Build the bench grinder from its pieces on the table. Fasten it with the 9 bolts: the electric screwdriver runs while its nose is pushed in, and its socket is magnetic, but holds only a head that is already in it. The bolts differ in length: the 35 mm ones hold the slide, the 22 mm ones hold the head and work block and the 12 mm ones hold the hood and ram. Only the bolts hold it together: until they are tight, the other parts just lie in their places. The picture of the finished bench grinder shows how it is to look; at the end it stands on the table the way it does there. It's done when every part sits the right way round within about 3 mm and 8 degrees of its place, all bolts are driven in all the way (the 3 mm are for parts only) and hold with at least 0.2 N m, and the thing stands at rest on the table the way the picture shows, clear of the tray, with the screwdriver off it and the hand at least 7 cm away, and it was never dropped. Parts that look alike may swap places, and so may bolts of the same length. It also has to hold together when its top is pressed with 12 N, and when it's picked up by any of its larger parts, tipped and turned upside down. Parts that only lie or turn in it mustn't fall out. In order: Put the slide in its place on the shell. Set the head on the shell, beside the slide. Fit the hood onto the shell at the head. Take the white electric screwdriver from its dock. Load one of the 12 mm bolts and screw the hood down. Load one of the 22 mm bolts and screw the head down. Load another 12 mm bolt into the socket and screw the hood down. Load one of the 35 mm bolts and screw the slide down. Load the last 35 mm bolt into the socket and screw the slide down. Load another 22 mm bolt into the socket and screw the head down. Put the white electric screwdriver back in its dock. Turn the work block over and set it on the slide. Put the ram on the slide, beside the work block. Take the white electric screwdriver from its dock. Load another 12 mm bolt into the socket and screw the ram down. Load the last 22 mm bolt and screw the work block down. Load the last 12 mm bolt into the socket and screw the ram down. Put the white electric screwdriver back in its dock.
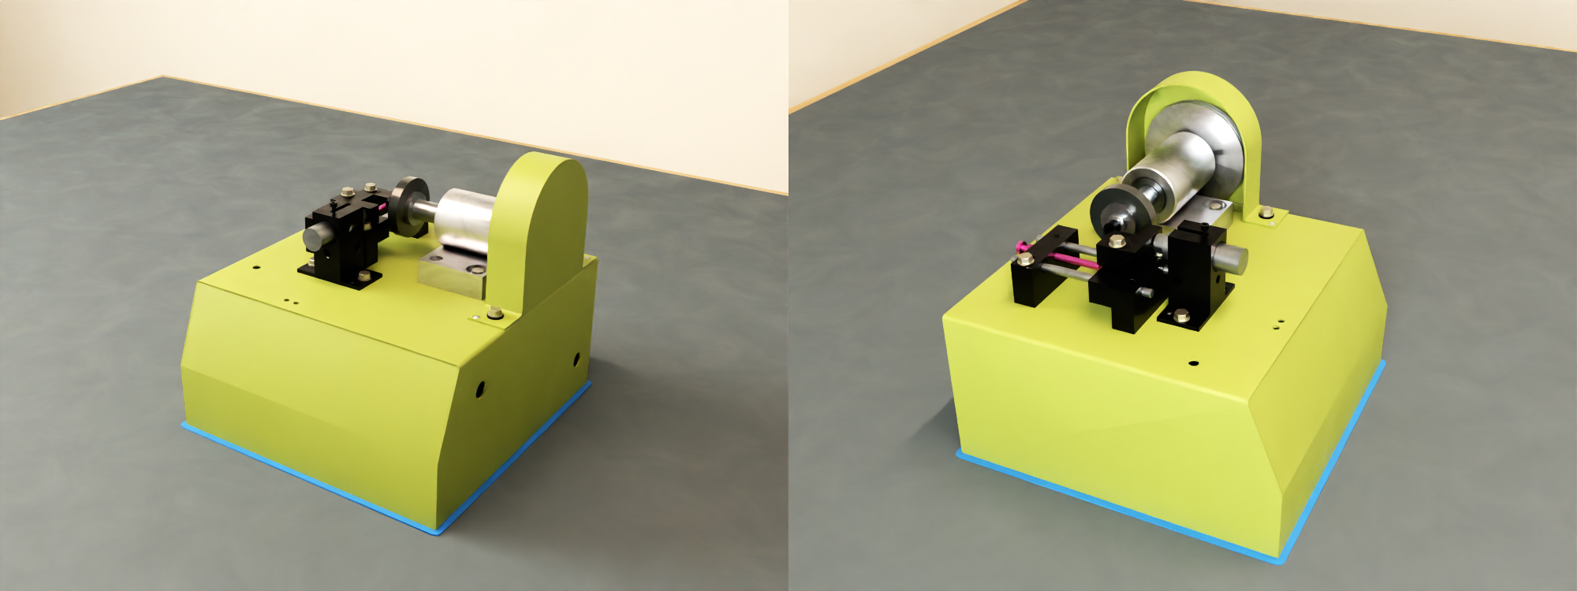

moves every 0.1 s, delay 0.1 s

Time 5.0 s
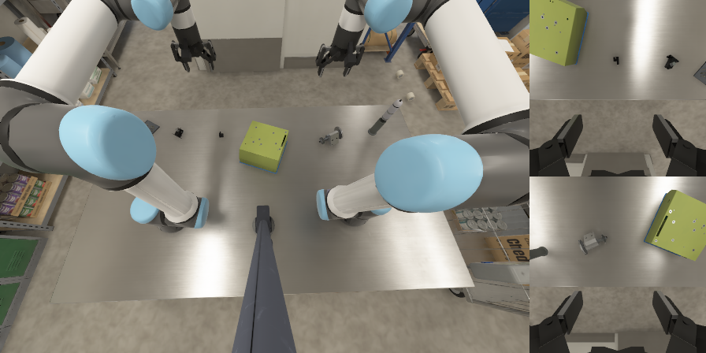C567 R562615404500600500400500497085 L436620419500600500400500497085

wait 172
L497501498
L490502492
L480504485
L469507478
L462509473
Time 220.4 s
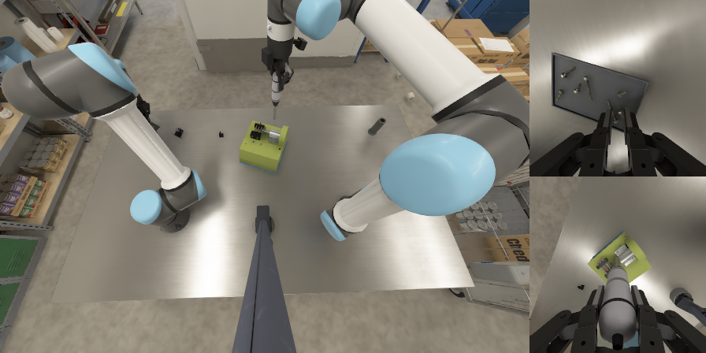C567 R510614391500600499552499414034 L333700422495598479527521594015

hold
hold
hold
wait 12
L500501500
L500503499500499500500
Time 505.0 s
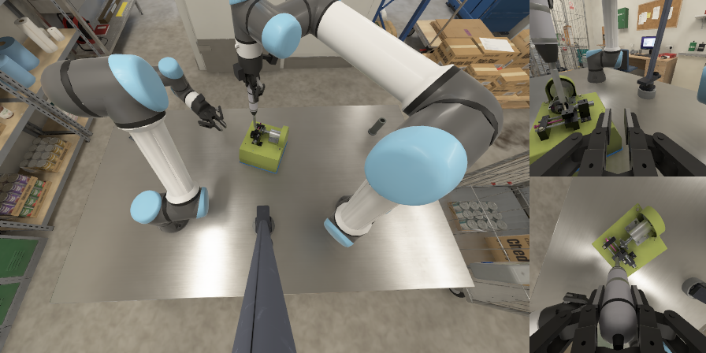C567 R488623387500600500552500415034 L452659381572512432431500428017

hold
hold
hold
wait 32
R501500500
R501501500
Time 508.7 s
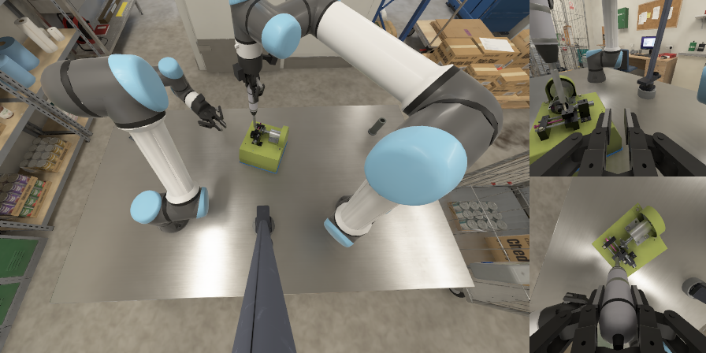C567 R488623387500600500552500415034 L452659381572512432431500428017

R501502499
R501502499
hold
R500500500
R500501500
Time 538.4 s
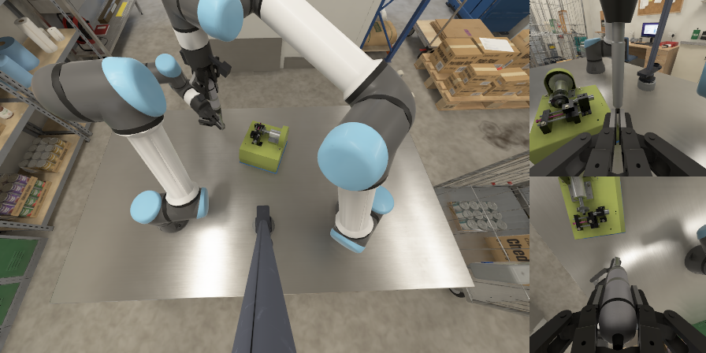C567 R454611379500600500445500416034 L452659381570523432431500428003

R499499501499452500500
R500499501500444501500
R501499501500443501500
R501499500500444501500
R500499500500473500500
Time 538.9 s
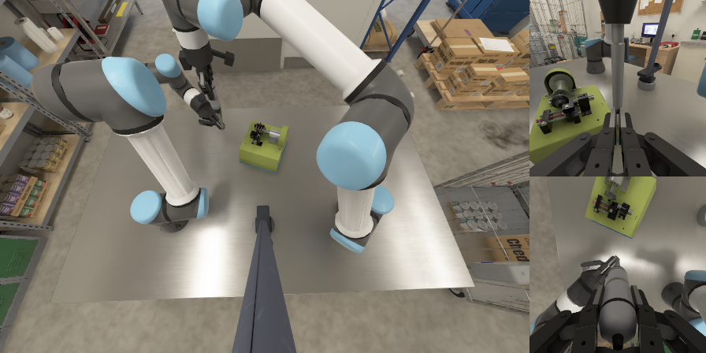C567 R454611380500600500528500404034 L451659382570523433431500428003

R500499499500520500500
R501499499499548500500
R501499499499556500500
R500500499499557500500
R499499499499556500500
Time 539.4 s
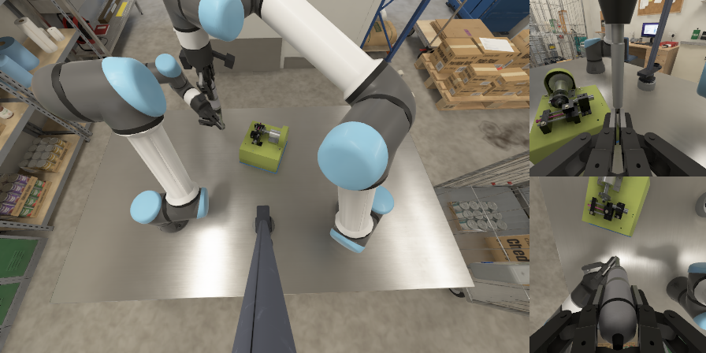C567 R454611379500600500486500401034 L452659381570523432431500428003

R499499500499527500500
R500500500499481500500
R500500500500452500500 L500500500
R500500500500444500500
R499499501499443500500
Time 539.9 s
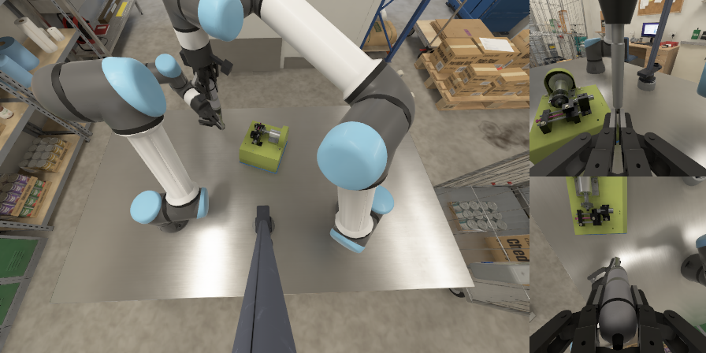C567 R454611379500600500474500403034 L452659381570523433431500428003

R500499501499445500500
R500500500500461501500
R501500499500488501500
R500500499500503500500
hold
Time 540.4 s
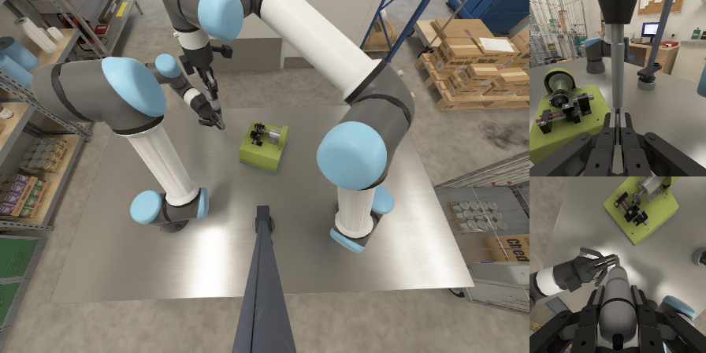C567 R454612380500600500549500413034 L451659381570523433431500428002

hold
hold
hold
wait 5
L500500500500500500514
L500500500500500500511
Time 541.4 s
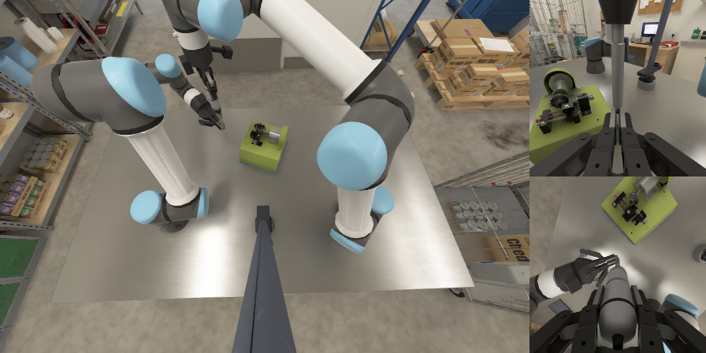C567 R454612379500600500546500411034 L452659381570523432431500428004

hold
hold
hold
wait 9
R503497498
R506496495
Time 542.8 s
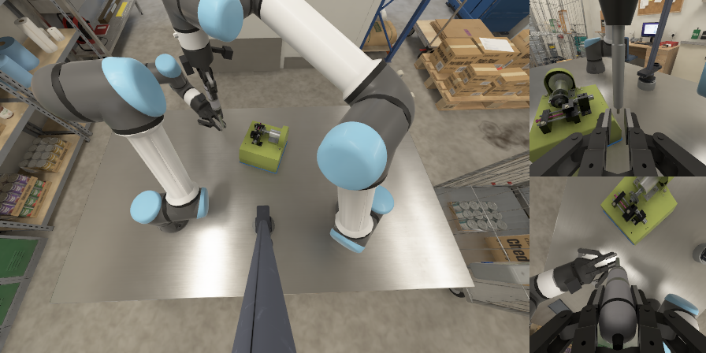C567 R454612379500600500546499411034 L452659381570523432431500428017

R515493492
R525493491500499500500
R536495493500498500500
R545499496500497500500
R551501498500497500500
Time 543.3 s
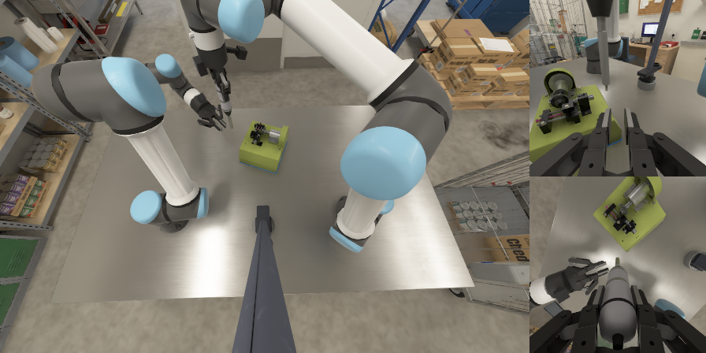C567 R467610376500600499548499412034 L451659381570523433431500428017

R551502498500497499500
R548509499500498499500
R543518499500498499500
R531529499
R517535500
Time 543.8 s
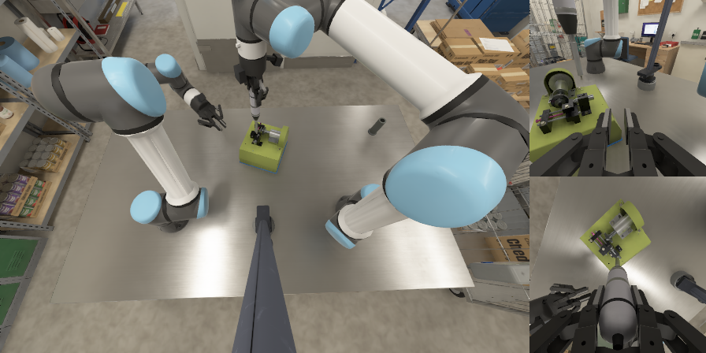C567 R493617375500600499552499414034 L452659381570523433431500428017

R506534500
R502531500
R500523500
R499516500
R499507500
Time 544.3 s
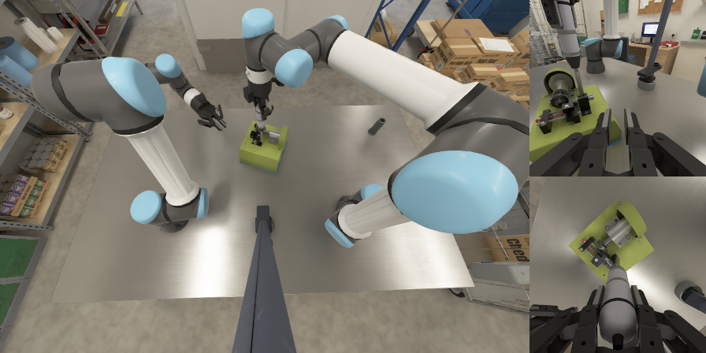C567 R496633375501600499552499415034 L452659381570523432431500428017

hold
R500499500
hold
hold
hold
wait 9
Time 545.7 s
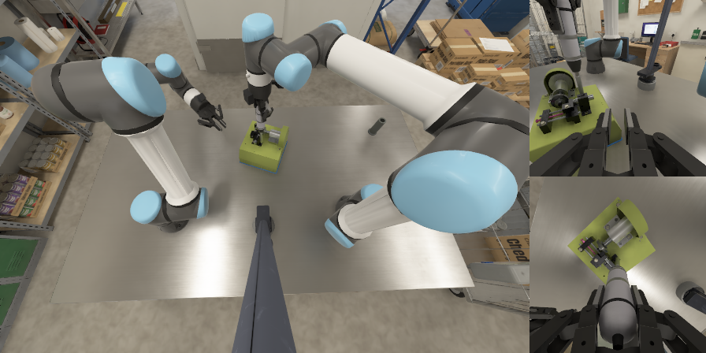C567 R495635375501600499552499415034 L451659381570523432431500428017

hold
hold
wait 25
R499500501
R498501501
R498502501
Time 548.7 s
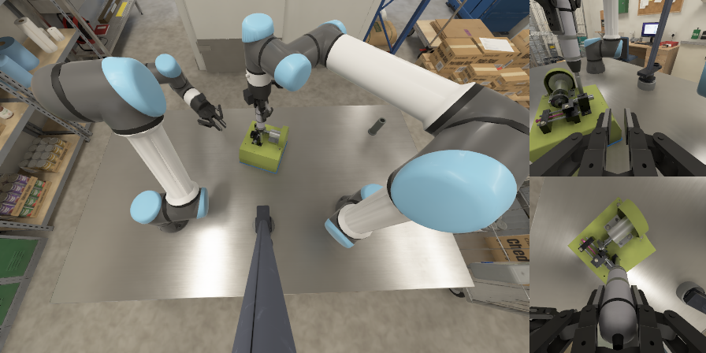C567 R495635375501600499552499415034 L451659381570523432431500428017

R499501501
R500501500
R500501500
R500502500
R500502500
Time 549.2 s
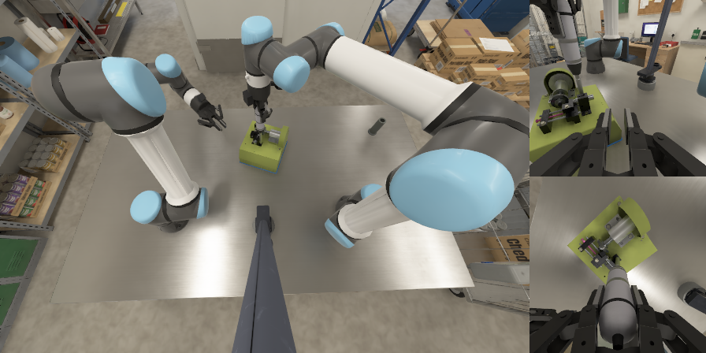C567 R495636375501600499552499415034 L451659381570523432431500428017

R500503500
R500503500
R500503500
R500502500
R500501500
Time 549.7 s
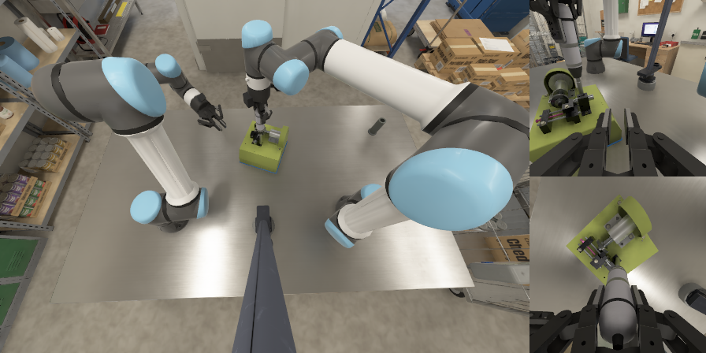C567 R495638375501600499552499415034 L451659381570523432431500428017

R500499500
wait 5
R500501500
R500503500
R500504500
R500504500
hold
R500503500
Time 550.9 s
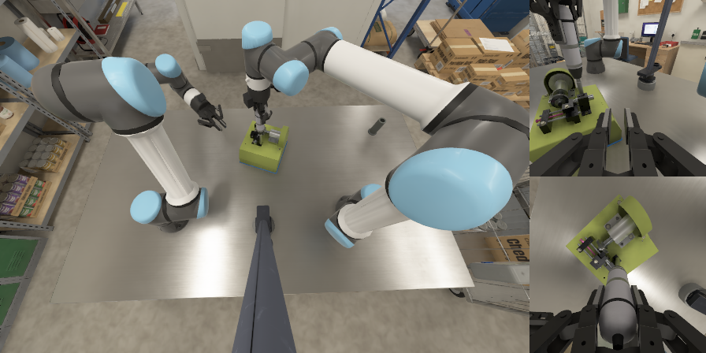C567 R495639375501600499552499415034 L451659381570523432431500428017

R500504500
hold
hold
hold
R500504500
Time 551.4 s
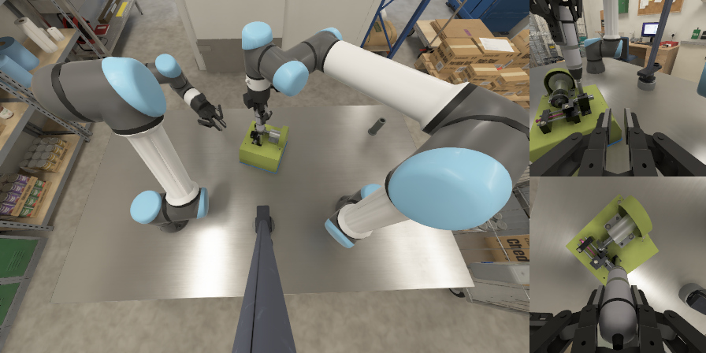C567 R495639375501600499552499415034 L451659381570523432431500428017

hold
R500504500
hold
hold
hold
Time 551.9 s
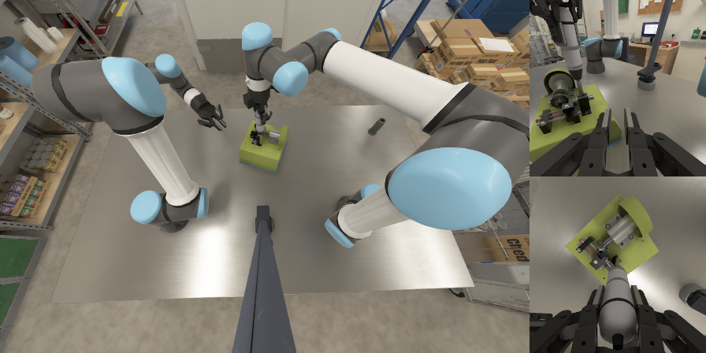C567 R495640375501600499552499415034 L451659381570523432431500428017

R500504500
hold
R500504500
hold
R500504500
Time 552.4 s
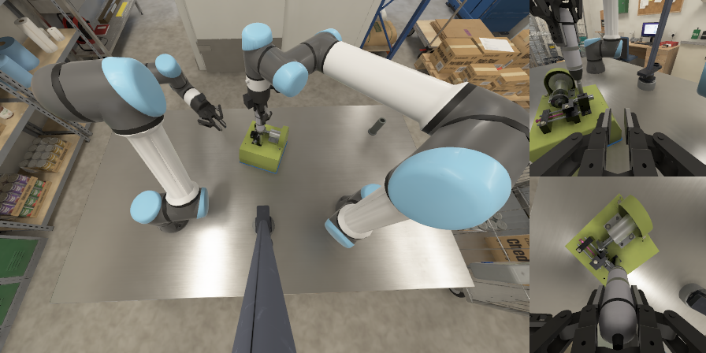C567 R495640375501600499552499415034 L451659381570523432431500428017

hold
hold
hold
R500504500
hold
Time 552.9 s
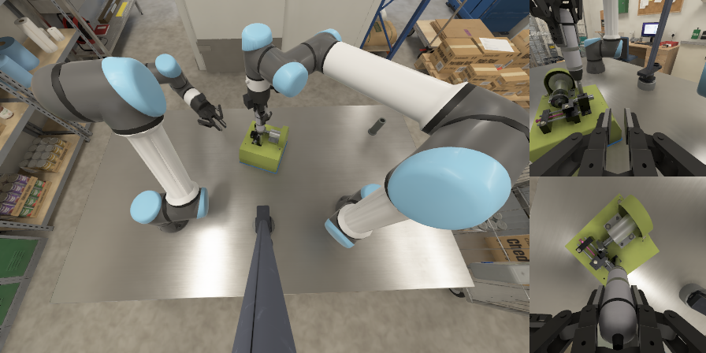C567 R495640375501600499552499415034 L451659381570523432431500428017

hold
hold
R500504500
hold
hold
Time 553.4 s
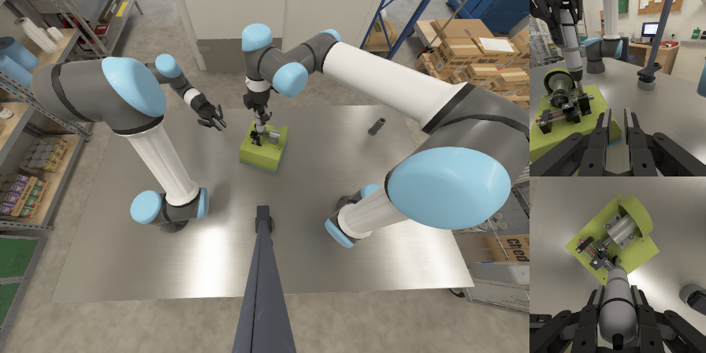C567 R495640375501600499552499415034 L451659381570523432431500428017

hold
R500504500
hold
hold
hold
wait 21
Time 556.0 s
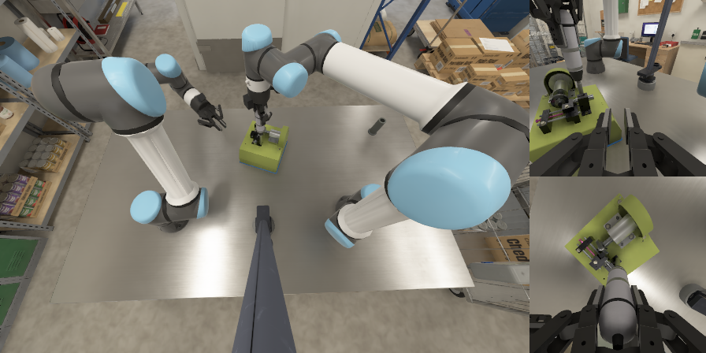C567 R495640375501600499552499415034 L451659381570523432431500428017

hold
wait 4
R500502500
R500498499
R500494500
R500490500
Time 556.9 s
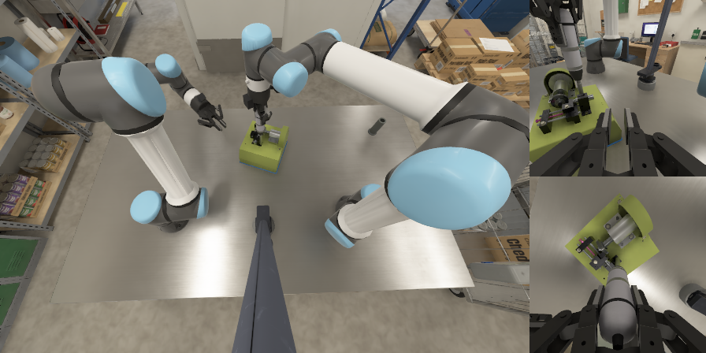C567 R495640375501600499552499415034 L451659381570523432431500428017

R500490500
R500494500
hold
hold
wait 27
R500492500
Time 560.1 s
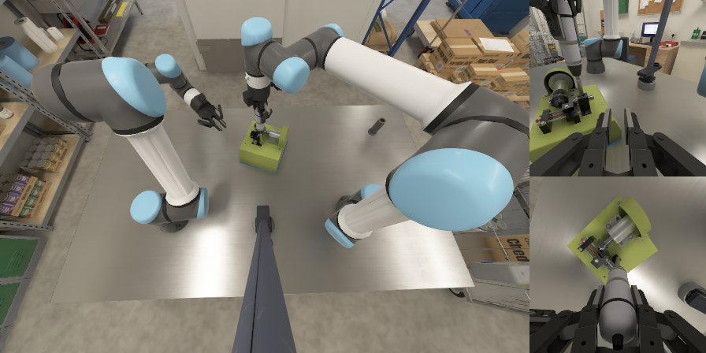C567 R495637375501600499552499415034 L451659381570523432431500428017

R500481500
R502468501
R505459501500501500500
R513454502500502500500
R522455504499504500500
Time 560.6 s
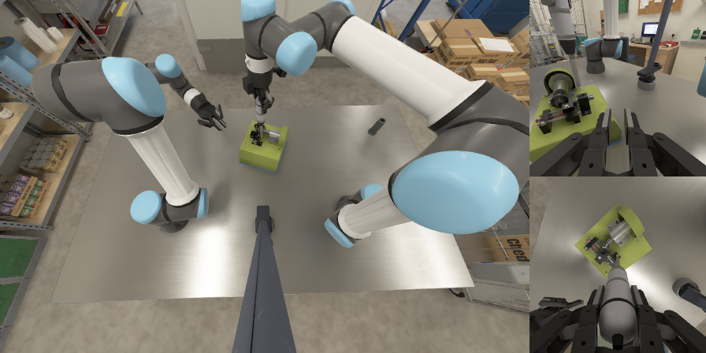C567 R496622375500600500551500414034 L452659381570523432431500428017

R534462508499507500500
R543472511500508499500
R548481512500509499500
R551486512500510499500
R552491512500510499500
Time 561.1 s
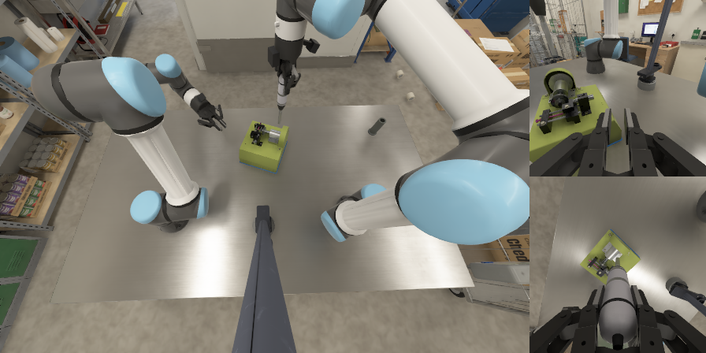C567 R521605381500600499537499407034 L451659381570523433431500428017

R552495511500509499500
R553498512500509499500
R552499512500509499500
R553499512500510499500
R553499512501510499500
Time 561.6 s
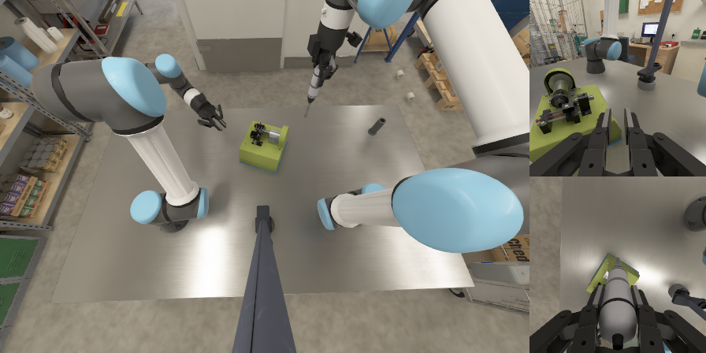C567 R546604386499600499522499402034 L451659381570523433431500428017

R553499512501509499500
R554499512500509499500
R553500513500510499500
R552500513500510499500
R552500512500509499500
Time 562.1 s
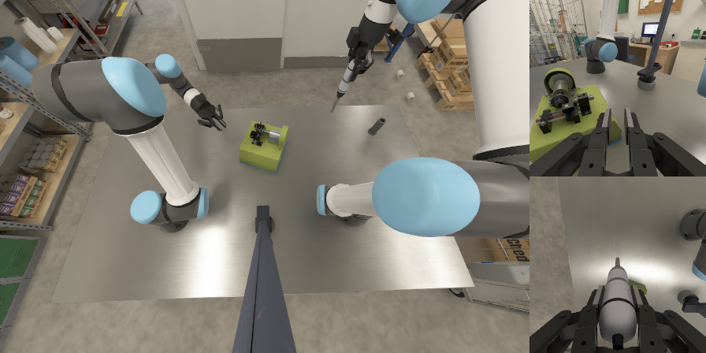C567 R575604393499600499503499400034 L451659381570523433431500428017

R553499512500509499500
R554499513500510499500
R552500513500510499500
R553500513500509499500
R554500513500509499500
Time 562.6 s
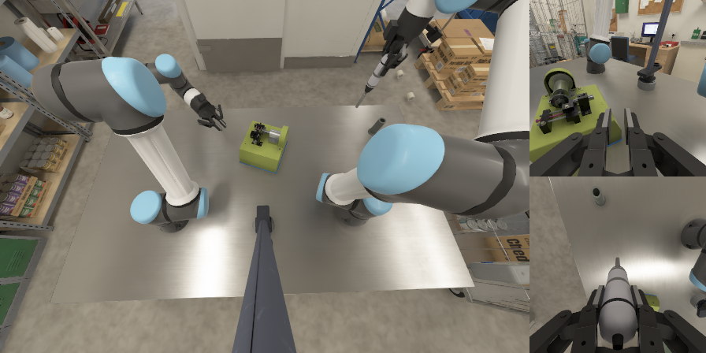C567 R604604399499600499485499401034 L451659381570523433431500428017

R553502512500510499500
R553506512500510499500
R550512511500509499500
R549518511500510499500
R545524511500510499500
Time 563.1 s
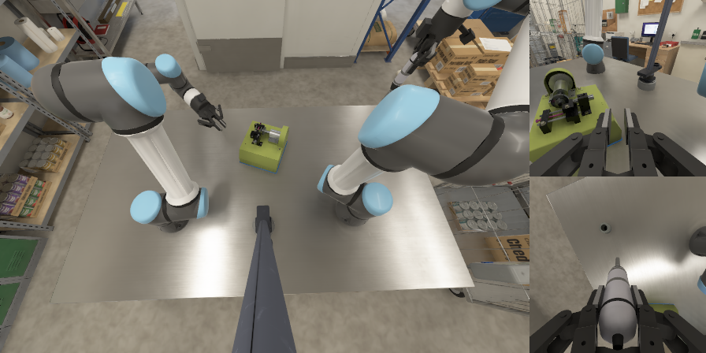C567 R632608405499600500468499405034 L451659381570523433431500428017

R543529511500509499500
R538534509500508500500
R533540507500508500500
R522546505500505499500
R509550503501502499500
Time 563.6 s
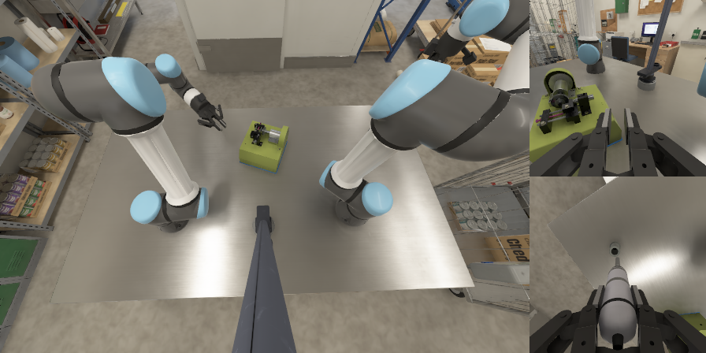C567 R653627410499600499453499412034 L451659381570523433431500428017

R500550501
R498549500
R498543500
R499536500
R499527501
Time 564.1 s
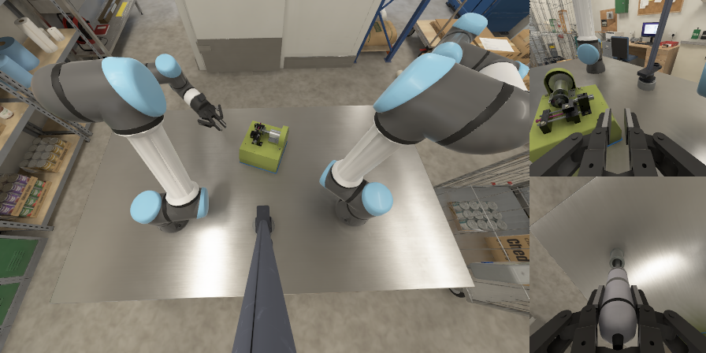C567 R654653411499600500452499412034 L451659381570523432431500428017

R499520501
R499511500
hold
R500499500
hold
hold
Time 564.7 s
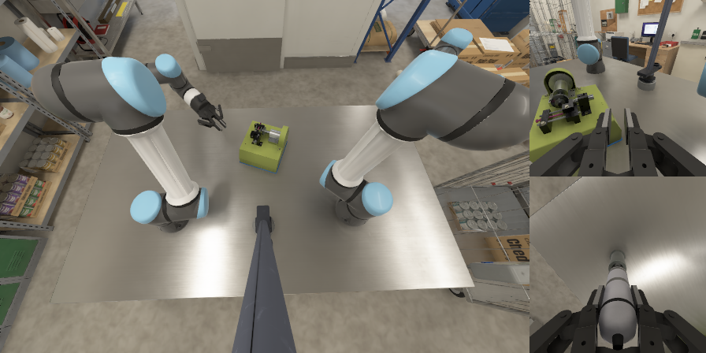C567 R654661411500600500452500412034 L451659381570523432431500428017

hold
R500501500
R500503500
R500504500
R500504500
R500505500
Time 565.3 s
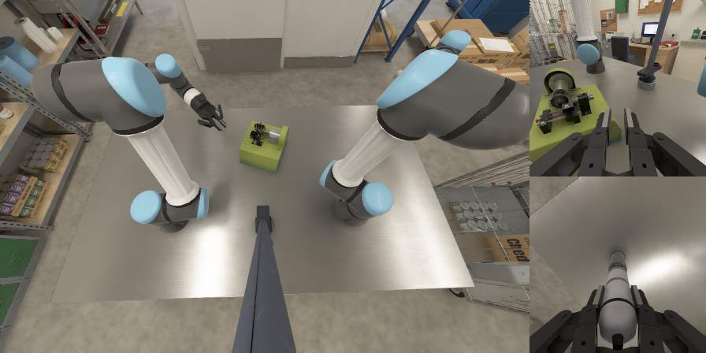C567 R654663411500600500452500412034 L451659381570523432431500428017

R500505499
R500505499
R500499500
hold
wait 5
R499500500500500500522
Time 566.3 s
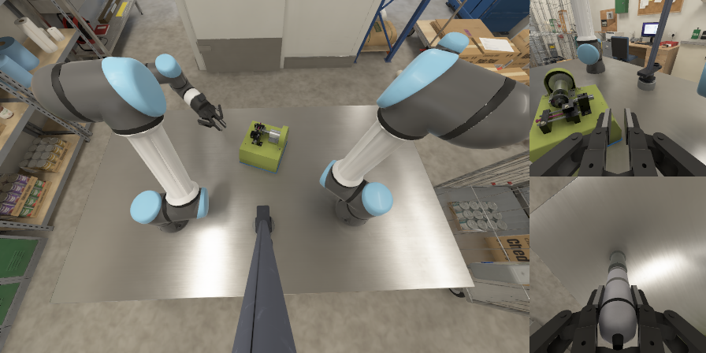C567 R654664411500600500452500412034 L451659381570523432431500428017

hold
hold
hold
hold
hold
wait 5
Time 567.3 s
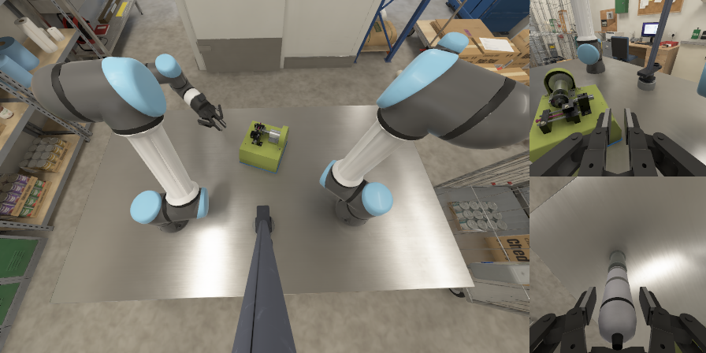C567 R654664411500600500452500412056 L451659381570523432431500428017

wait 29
R500496500 L497499500
R500488500 L490497500
R500478500 L481494501
R500469500 L473492501
R500466500 L469491501
R500469500 L467490501
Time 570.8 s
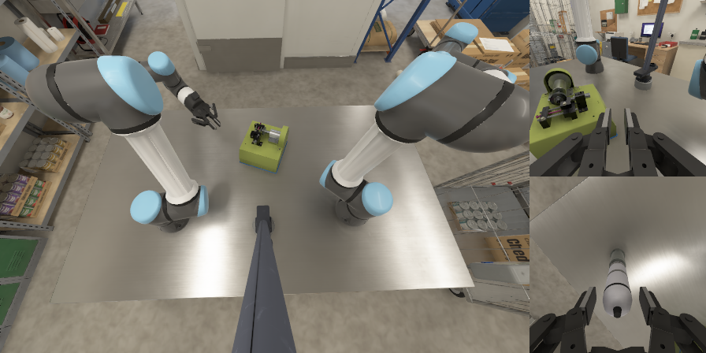C567 R654655411500600500452500412056 L444657382570523433431500428017

R500476500 L469491501
R500482500 L475493500
R500488500 L480494500
L484495500
L489497500
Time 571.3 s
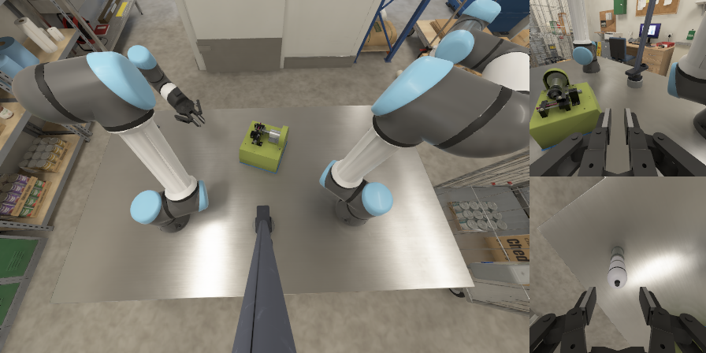C567 R654643411500600500452500412056 L429652382570523433431500428017

L495499500
R500500500
hold
hold
hold
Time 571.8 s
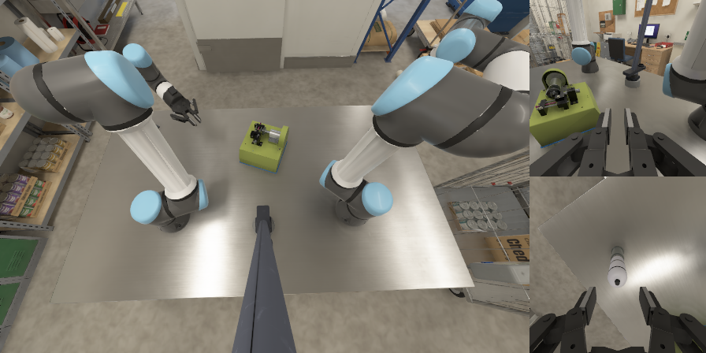C567 R654642411500600500452500412056 L426651382570523433431500428017

hold
hold
hold
hold
hold
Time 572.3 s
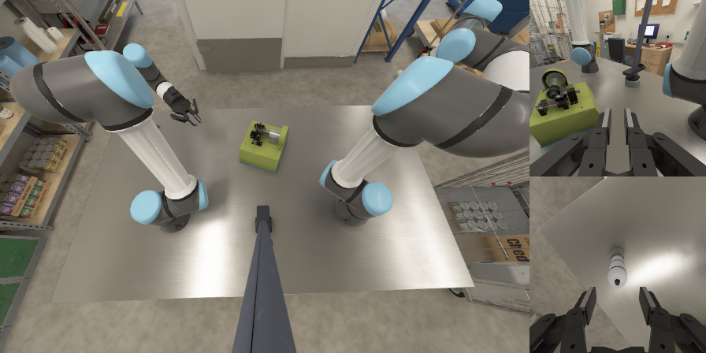C567 R654642411500600500452500412056 L426651382570523432431500428017

done
